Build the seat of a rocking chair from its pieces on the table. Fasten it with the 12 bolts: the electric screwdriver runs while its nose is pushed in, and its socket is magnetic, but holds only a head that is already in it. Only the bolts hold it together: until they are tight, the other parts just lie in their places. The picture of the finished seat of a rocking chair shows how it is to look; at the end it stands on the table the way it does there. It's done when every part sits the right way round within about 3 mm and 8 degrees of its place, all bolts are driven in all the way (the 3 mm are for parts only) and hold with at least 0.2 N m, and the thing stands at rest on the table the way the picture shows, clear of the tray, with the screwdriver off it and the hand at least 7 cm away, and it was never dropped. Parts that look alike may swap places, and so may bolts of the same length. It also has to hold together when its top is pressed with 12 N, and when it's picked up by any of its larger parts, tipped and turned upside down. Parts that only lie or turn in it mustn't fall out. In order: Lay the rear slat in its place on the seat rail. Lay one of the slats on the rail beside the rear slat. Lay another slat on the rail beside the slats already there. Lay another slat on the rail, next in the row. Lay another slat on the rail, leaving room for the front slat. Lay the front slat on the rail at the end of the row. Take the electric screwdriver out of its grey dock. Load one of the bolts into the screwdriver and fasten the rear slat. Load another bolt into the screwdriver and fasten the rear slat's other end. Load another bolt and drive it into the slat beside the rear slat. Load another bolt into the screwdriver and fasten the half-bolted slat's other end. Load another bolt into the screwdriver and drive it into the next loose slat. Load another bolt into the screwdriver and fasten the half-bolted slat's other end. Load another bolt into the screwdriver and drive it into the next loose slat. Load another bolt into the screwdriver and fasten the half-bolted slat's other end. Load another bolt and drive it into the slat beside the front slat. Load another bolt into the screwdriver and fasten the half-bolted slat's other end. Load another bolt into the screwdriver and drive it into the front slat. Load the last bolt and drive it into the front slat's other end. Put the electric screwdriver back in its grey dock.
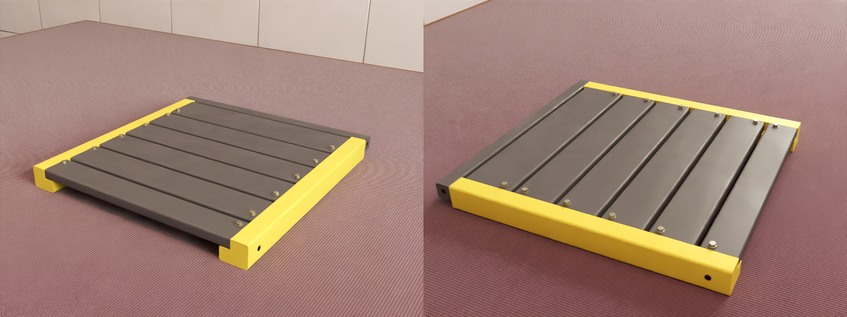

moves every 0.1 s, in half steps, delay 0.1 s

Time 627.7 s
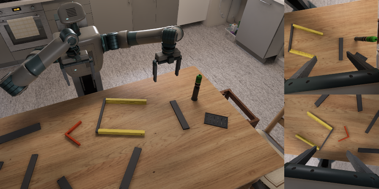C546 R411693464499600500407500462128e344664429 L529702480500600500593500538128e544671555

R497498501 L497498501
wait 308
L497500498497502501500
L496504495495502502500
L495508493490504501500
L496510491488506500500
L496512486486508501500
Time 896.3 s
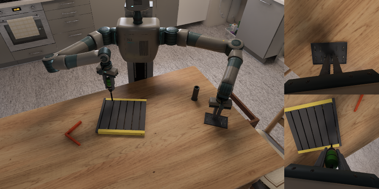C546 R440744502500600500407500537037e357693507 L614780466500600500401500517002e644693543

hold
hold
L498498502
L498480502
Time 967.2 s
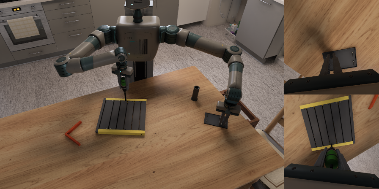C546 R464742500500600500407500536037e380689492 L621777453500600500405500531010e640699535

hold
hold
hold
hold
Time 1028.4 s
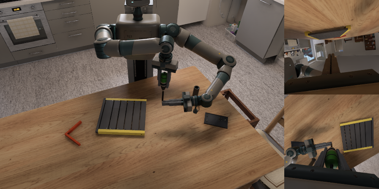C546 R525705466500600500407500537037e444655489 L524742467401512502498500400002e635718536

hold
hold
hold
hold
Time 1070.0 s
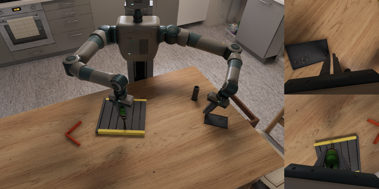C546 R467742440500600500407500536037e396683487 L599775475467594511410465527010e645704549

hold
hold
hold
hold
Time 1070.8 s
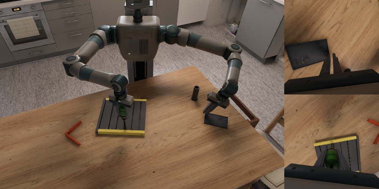C546 R467743440500600500407500536037e396683487 L599775475467594511410465527010e645705549

hold
R498510502
hold
hold
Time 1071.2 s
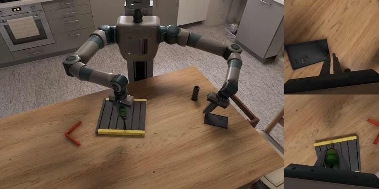C546 R467743440500600500407500536037e396683487 L599775475467594511410465527010e645705549

hold
hold
hold
R498510504
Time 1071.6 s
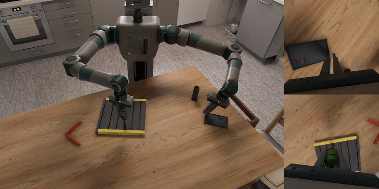C546 R467743440500600500407500536037e396683487 L599775475467594511410465527010e645705549

hold
hold
hold
hold
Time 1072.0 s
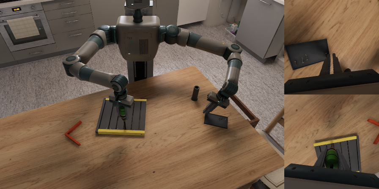C546 R467743440500600500407500536037e396683487 L599775475467594511410465527010e645705549

hold
R498510502
hold
hold
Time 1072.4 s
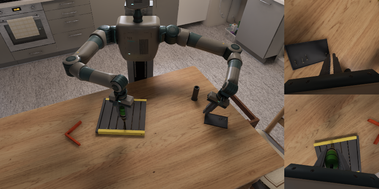C546 R467743440500600500407500536037e396683487 L599775475467594511410465527010e645705549

hold
hold
hold
hold
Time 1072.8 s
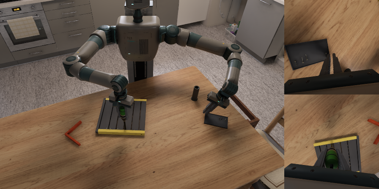C546 R467744440500600500407500536037e396683487 L599775475467594511410465527010e645705549

hold
R498510504
hold
hold
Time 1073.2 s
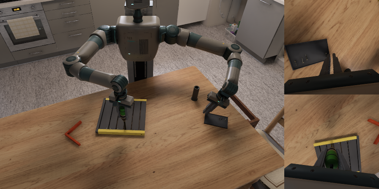C546 R467744440500600500407500536037e396683487 L599775475467594511410465527010e645705549

hold
hold
hold
hold
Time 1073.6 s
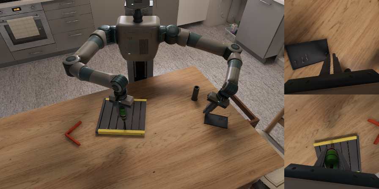C546 R467744440500600500407500536037e396683487 L599775475467594511410465527010e645705549

hold
hold
hold
hold
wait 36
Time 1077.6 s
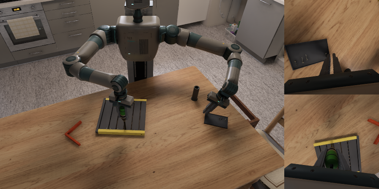C546 R467744440500600500407500536037e396683487 L599775475467594511410465527010e645705549

hold
hold
hold
hold
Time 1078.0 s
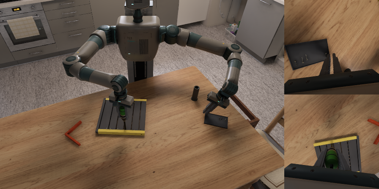C546 R467744440500600500407500536037e396683487 L599775475467594511410465527010e645705549

hold
hold
hold
hold
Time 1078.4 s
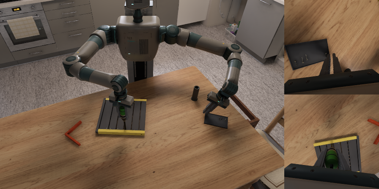C546 R467744440500600500407500536037e396683487 L599775475467594511410465527010e645705549

hold
hold
hold
hold
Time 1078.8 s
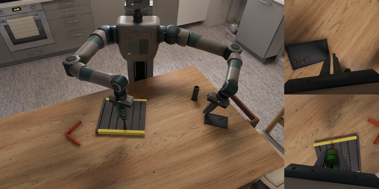C546 R467744440500600500407500536037e396683487 L599775475467594511410465527010e645705549

hold
hold
hold
hold
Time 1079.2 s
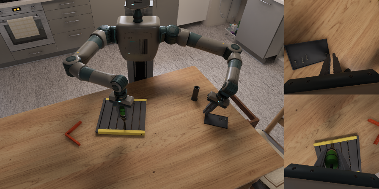C546 R467744440500600500407500537037e396683487 L599775475467594511410465527010e645705549

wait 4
L498504500
L498510500
L498514500
L498512500
L500508498
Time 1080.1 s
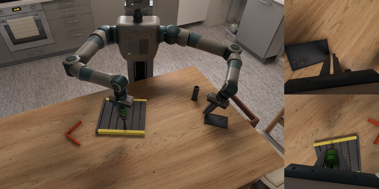C546 R467744440500600500407500537037e396683487 L599777475467594511410465527010e645705548

L502504498498498498500
L504502498
L504500498
L506498499500500500500
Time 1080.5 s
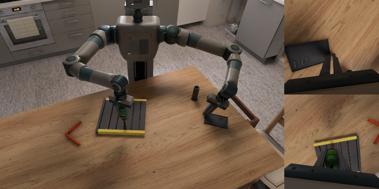C546 R467744440500600500407500537037e396683487 L599778474468594510410466527010e645705549

L506498499
L506498499
L504496498
L502488500498500496500
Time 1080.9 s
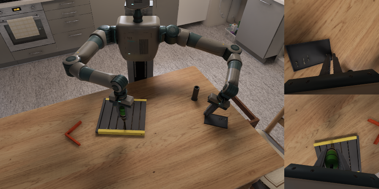C546 R467744440500600500407500537037e396683487 L601778474467594510410466527010e645705548

L500482502497500492500
L504484502494500481500
L510490501491500471500
L516498500490500463500
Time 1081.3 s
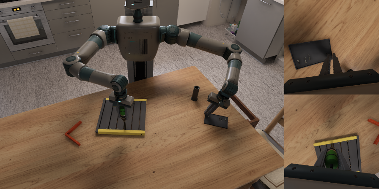C546 R467744440500600500407500537037e396683487 L601776474474596508408473528010e645704549

L518502500490500461500
L516500500489500467500
L512500499491500473500
L508498501
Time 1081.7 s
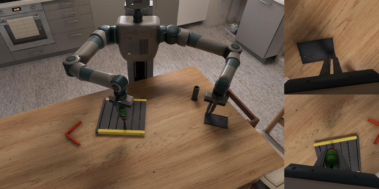C546 R467744440500600500407500537037e396683487 L604776473495600502404495528010e645704549

hold
hold
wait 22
L498500502
L500504500
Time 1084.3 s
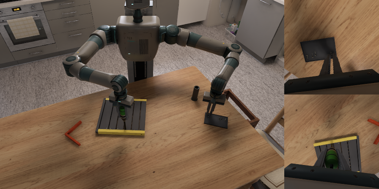C546 R467744440500600500407500537037e396683487 L605777473500600500404500529010e645704548

L500508500
L500510500
L498510500
L498510500
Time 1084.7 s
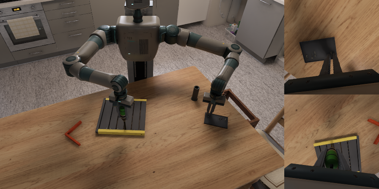C546 R467744440500600500407500537037e396683487 L605778473500600500404500529010e645704548

L496508500
L498504500
hold
hold
hold
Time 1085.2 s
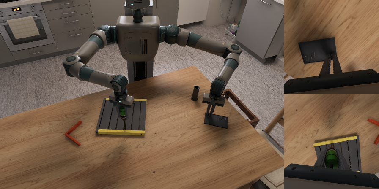C546 R467744440500600500407500537037e396683487 L605780473500600500404500529010e645705548

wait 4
L498500502500502500490
hold
hold
hold
L498490500
L496466500
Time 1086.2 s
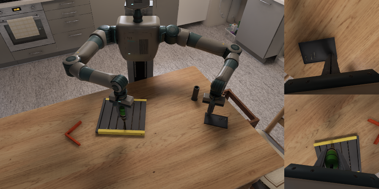C546 R467744440500600500407500537037e396683487 L605780473500600500404500529002e645705548

L480444500497508508500
L452432501492520523500
L420436500488534539500
L396446493485542551500
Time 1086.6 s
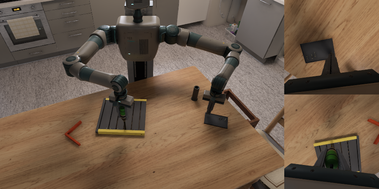C546 R467744440500600500407500536037e396683487 L601771473492600498407494536002e646702550

L382458490482548554500
L375464487482548556500
L375464485478548558500e493514487
L375464485476546560500
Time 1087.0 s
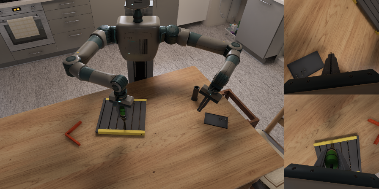C546 R467744440500600500407500537037e396683487 L581764471461592495426472562002e646704550

L379462488472544559500
L380462490468540559500
L386462490464536559500
L388460491460534558500
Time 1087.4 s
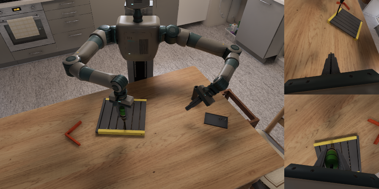C546 R467744440500600500407500537037e396683487 L560758469431572496457464583002e644709548

L390460493458530558500
L390460495456528558500
L392462497456524558500
L392462499456524556500e457590469
